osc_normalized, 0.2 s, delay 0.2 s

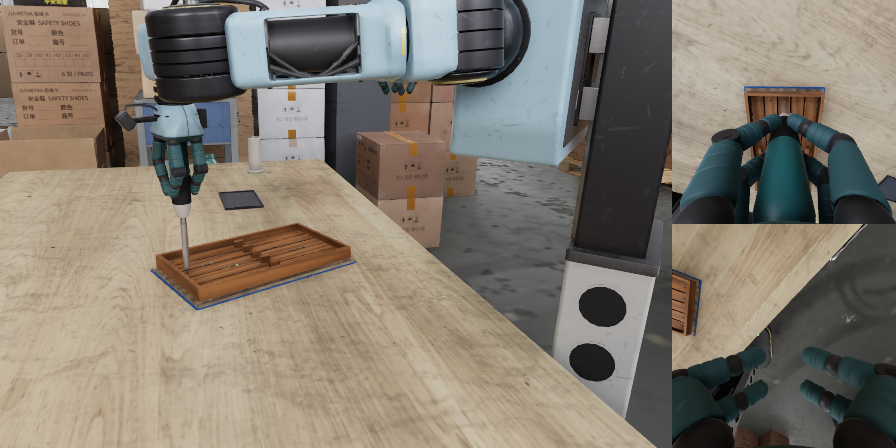R 395 -340 278, 0 0 -100, 1 -100 0, 30, tips 19 -23 109, 19 23 109, -19 23 109, -19 -23 109. L 519 221 173, 0 0 -100, 93 -36 0, 4, tips 19 10 130, 19 -10 131, -19 -8 130, -19 8 130. Base. Camera -132 851 411, 47 -82 -32, -86 -50 2

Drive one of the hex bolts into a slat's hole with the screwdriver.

[0.000, 0.000, 0.000, 0.000, 0.000, 0.000, 0.46, 0.000, 0.000, 0.000, 0.000, 0.000, 0.000, 0.000, 0.000, 0.000, 0.000, 0.000, 0.000, 0.000, 0.000, 0.000, 0.000, 0.000, 0.000, 1.00, 0.000, 0.000, 0.000, 0.000, 0.000, 0.000, 0.000, 0.000, 0.000, 0.000, 0.000, 0.000, 0.000, 0.000, 0.000]
